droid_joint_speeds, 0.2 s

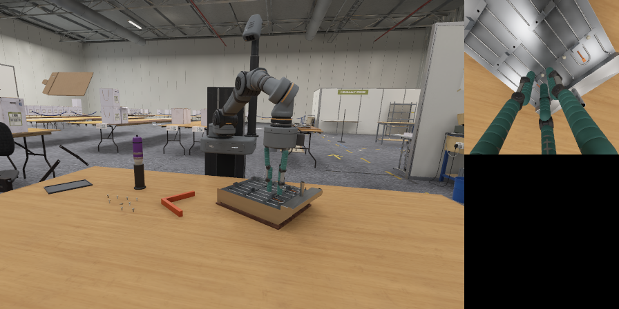R joints -22 -12 53 58 -24 83 -50, 603 321 847, -1 -1 -100, -86 51 1, 28. Torso joints 667. Base. Camera 1297 303 1086, -97 -18 -19, -19 98 2

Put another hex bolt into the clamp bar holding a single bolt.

[-0.01, 0.01, -0.05, -0.06, -0.05, 0.13, -0.05, 0.73, 0.000, 0.000, 0.000, 0.00]
